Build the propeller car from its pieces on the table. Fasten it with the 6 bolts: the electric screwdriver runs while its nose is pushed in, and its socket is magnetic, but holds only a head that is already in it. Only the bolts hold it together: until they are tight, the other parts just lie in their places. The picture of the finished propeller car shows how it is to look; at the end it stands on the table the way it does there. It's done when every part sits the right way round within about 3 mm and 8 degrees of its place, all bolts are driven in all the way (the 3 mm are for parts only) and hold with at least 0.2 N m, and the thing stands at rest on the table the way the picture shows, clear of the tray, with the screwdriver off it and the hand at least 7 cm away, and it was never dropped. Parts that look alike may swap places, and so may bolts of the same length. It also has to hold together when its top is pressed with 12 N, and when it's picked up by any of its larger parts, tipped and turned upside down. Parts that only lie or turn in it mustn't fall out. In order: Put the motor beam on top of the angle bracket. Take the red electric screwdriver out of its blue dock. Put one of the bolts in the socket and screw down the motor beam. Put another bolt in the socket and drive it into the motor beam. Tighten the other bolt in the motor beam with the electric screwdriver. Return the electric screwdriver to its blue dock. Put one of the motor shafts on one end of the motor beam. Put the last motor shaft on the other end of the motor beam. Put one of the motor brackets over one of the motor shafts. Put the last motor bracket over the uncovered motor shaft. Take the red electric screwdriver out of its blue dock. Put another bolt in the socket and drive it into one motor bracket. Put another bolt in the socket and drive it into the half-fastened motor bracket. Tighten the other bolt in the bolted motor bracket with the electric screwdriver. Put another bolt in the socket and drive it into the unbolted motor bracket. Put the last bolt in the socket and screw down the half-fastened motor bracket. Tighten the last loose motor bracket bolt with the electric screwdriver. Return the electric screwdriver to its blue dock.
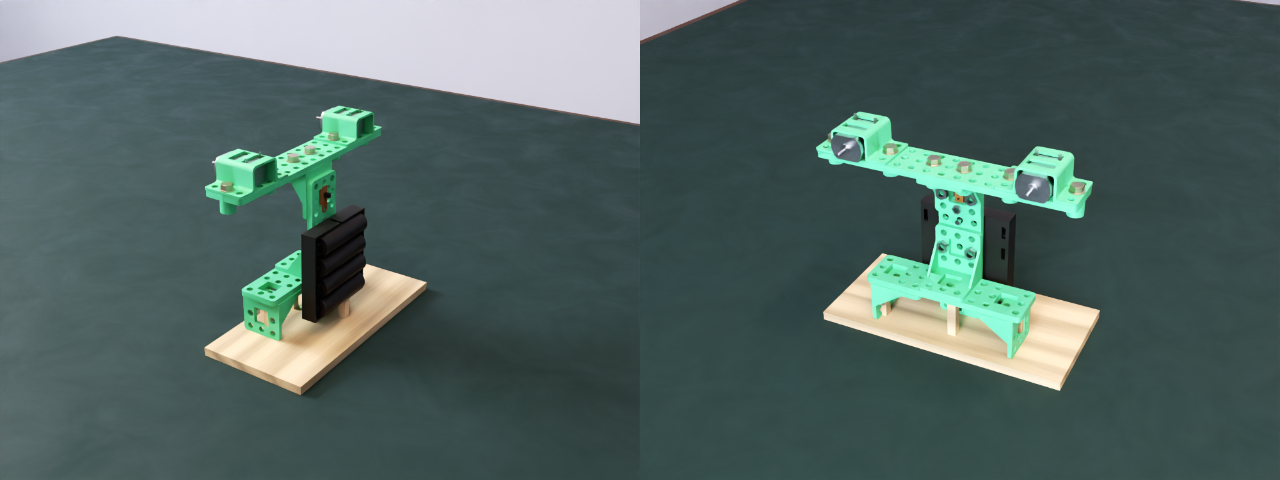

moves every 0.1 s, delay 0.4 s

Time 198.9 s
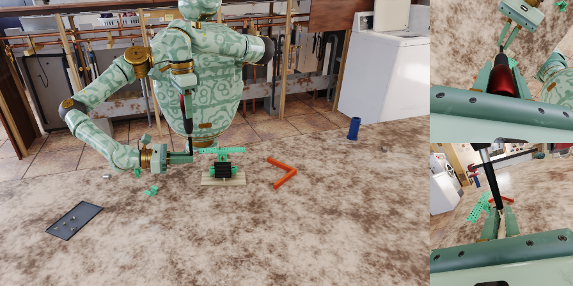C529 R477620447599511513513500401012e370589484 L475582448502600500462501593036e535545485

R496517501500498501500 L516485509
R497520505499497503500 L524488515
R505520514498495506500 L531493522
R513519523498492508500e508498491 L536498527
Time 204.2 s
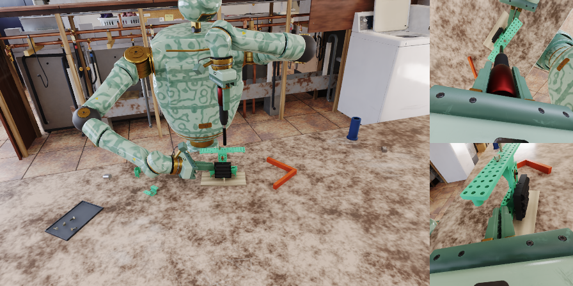C529 R492644468587533536538500408003e385594476 L503586468502600500462501593036e570546491

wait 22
L499501500
L499502500
L500502500
hold
L500500500
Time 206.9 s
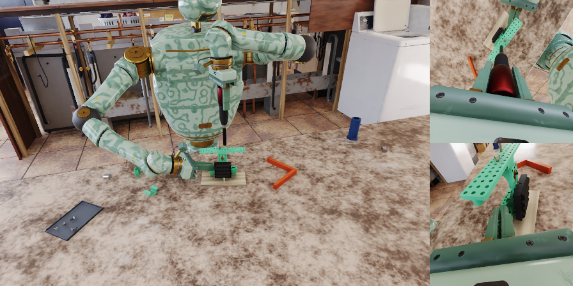C529 R492644468587533536538500408003e385594476 L503586468502600500462501593036e570546491

hold
hold
hold
L500500500
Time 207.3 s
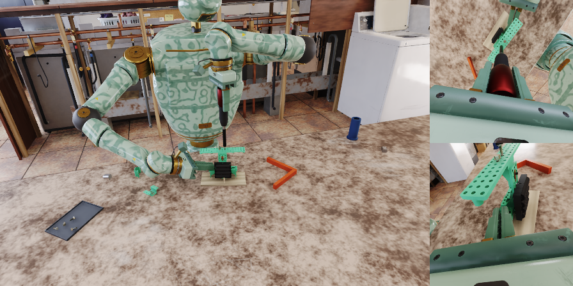C529 R492644468587533536538500408003e385594476 L503587468502600500462501593036e570547491

hold
hold
hold
L500499499
L501500499
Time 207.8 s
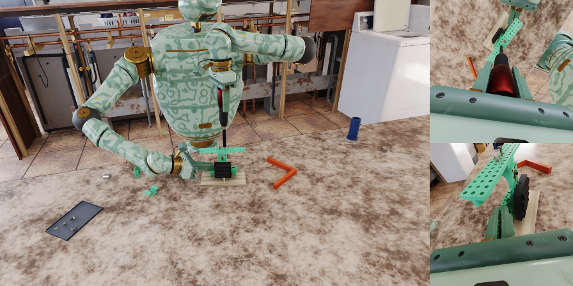C529 R492644468587533536538500408003e385594476 L503587468502600500462501593036e570547491

hold
hold
L500499500
hold
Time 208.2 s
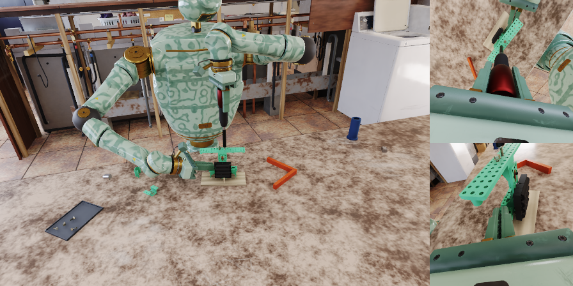C529 R492644468587533536538500408003e385594476 L503587468502600500462501593036e570548491

hold
hold
hold
hold
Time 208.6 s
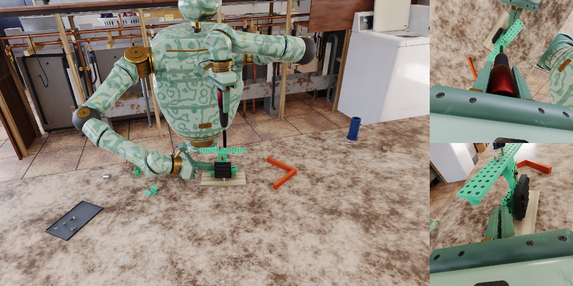C529 R492644468587533536538500408003e385594476 L503588468502600500462501593036e571548491

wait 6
L500501500
hold
L500501501
hold
L500500500
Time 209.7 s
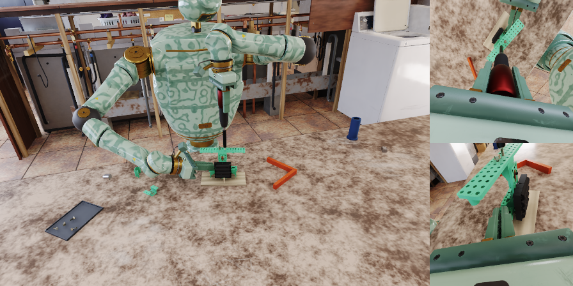C529 R492644468587533536538500408003e385594476 L503588468502600500462501593036e571548491

L500500500
hold
hold
L500500500
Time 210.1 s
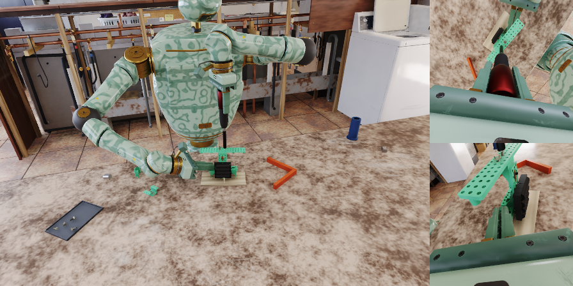C529 R492644468587533536538500408003e385594476 L503589468502600500462501593036e571549491

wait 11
L500501500
L500502501
L500504501
L500504500
hold
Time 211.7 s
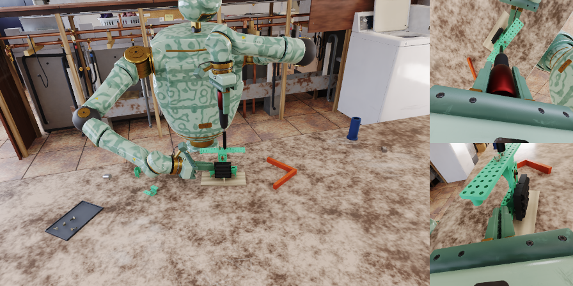C529 R492644468587533536538500408003e385594476 L503589468501600500462501593036e571549491

L499503499
hold
L500503500
L500504500
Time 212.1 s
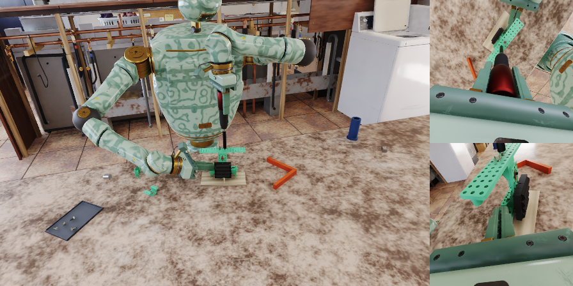C529 R492644468587533536538500408003e385594476 L503589468502600499462501593036e571549491

hold
hold
hold
hold
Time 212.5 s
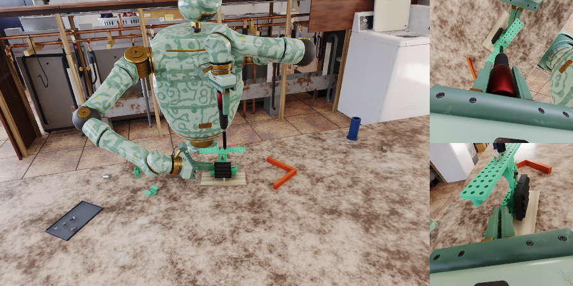C529 R492644468587533536538500408003e385594476 L503590468502600500462501593036e570549491

hold
hold
L500503500
L500504500
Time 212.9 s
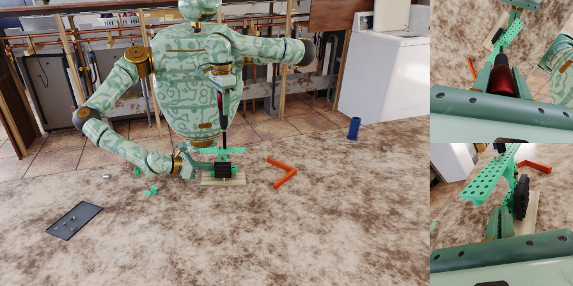C529 R492644468587533536538500408003e385594476 L503590468502600500462501593036e570549491

hold
hold
L500503500
hold
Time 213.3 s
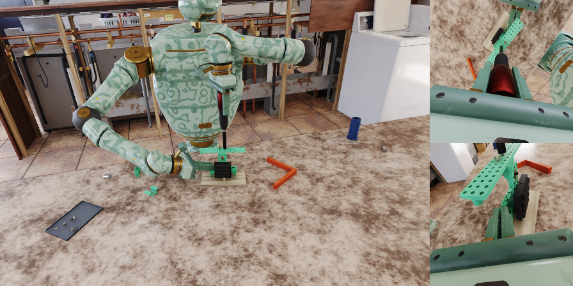C529 R492644468587533536538500408003e385594476 L503590468502600500462501593036e570550491

hold
L500503500
hold
hold
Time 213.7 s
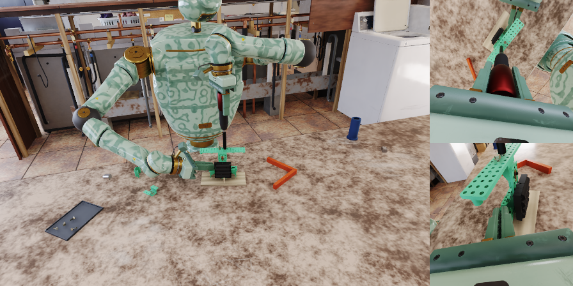C529 R492644468587533536538500408003e385594476 L503590468502600500462501593036e571550491

L500503500
hold
L500503500
L500504500
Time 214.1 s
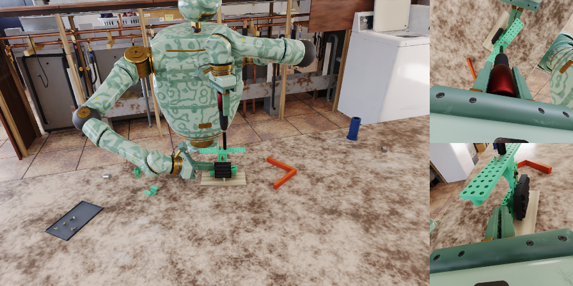C529 R492644468587533536538500408003e385594476 L503590468502600500462501593036e571550491

hold
hold
hold
hold
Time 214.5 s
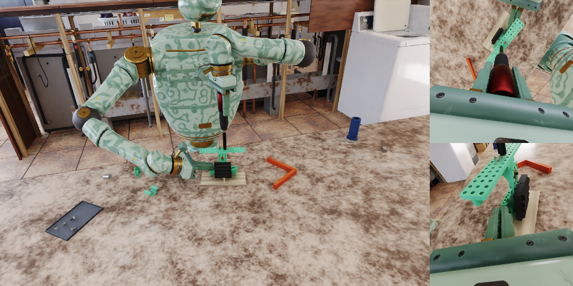C529 R492644468587533536538500408003e385594476 L503591468502600500462501593036e571550491

L500503500
hold
hold
hold
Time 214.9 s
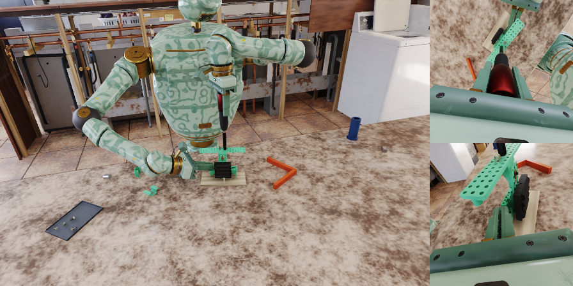C529 R492644468587533536538500408003e385594476 L503591468502600500462501592036e571550491

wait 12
L500502500
L500500500
L500496500
L499491500
L495488500
L490488500
L489494500
